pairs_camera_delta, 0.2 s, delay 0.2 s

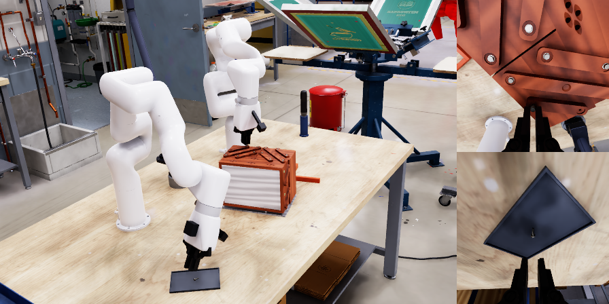R -104 321 1404, -28 96 6, 69 24 -69, 12. L 67 -55 1839, -3 88 48, -83 25 -50, 6. Camera 907, -7 -92 -39

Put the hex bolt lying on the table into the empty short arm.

R: position x=+0 y=+0 z=+0 | L: position x=-2 y=+2 z=+3 rotation rx=-6.1 ry=+2.4 rz=-5.0 grip=-6
